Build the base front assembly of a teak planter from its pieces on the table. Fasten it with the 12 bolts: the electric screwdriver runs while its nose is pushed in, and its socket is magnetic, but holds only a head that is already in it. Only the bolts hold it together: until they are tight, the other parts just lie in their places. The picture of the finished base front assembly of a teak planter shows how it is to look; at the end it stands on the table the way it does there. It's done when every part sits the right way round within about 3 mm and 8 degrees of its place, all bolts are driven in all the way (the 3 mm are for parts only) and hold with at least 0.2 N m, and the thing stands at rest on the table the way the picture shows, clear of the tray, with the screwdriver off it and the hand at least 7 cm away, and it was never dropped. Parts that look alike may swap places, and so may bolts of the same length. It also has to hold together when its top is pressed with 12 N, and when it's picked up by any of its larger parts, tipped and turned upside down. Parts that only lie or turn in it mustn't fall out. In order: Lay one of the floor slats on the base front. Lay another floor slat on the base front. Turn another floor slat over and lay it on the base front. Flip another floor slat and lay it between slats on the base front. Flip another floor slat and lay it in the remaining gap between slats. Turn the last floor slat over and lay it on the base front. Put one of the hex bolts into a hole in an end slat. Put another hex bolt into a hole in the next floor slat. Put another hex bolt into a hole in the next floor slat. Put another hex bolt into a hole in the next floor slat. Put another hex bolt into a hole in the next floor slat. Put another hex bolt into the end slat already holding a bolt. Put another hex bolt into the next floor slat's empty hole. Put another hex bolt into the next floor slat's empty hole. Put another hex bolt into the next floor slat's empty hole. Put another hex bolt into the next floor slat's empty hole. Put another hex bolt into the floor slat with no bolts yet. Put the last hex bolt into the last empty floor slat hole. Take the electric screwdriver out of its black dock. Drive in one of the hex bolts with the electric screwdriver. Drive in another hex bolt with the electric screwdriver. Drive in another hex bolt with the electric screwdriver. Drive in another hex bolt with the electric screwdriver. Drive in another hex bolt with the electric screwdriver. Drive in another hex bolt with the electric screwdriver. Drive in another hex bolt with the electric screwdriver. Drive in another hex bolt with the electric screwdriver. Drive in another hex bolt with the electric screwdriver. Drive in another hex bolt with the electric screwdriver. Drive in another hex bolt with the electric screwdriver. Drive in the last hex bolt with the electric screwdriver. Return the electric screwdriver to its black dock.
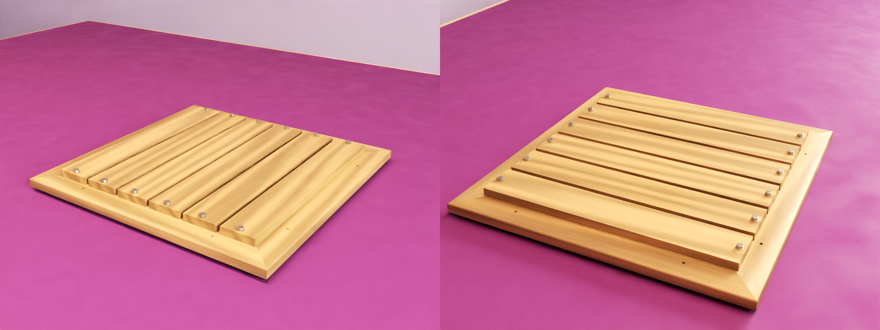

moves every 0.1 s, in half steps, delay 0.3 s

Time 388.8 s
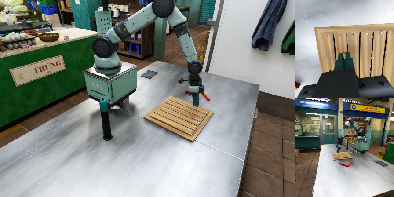C531 R574639462518598490452500413006e520514481

R506520485496500492500
hold
R500502500
hold
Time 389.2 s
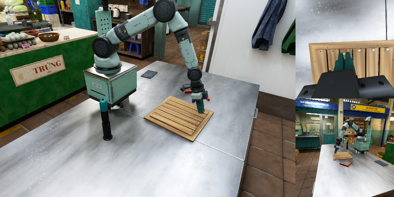C531 R579643450529594484452500412006e522519476

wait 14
R500502500
R497512500
R496522499
R496526499
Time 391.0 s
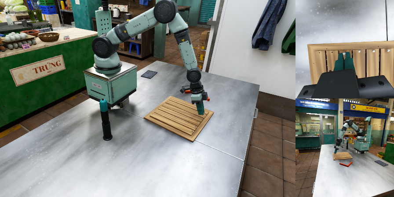C531 R579644450530594483452500413006e522520476

R500522500
R500518500
R500516500
R500510500
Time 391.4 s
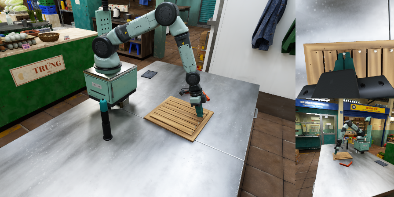C531 R578649450530594483452500413006e524522476

R500506500
R500504500
R500504500
R500504500
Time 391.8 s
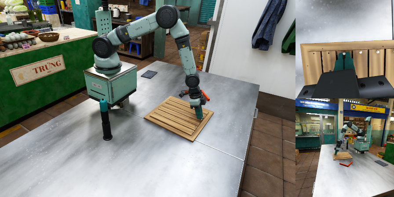C531 R579652450530594483452500413006e525525475

R500506500
R500506500
R500504500
R500504500
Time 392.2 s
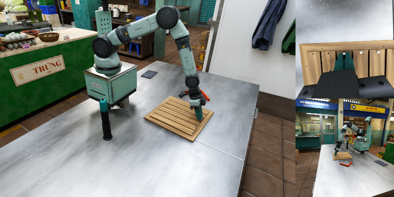C531 R579653450530594483452500413006e525526475

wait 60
R500502500
R502500501500500500514
R502500501500500500504
R500500500
hold
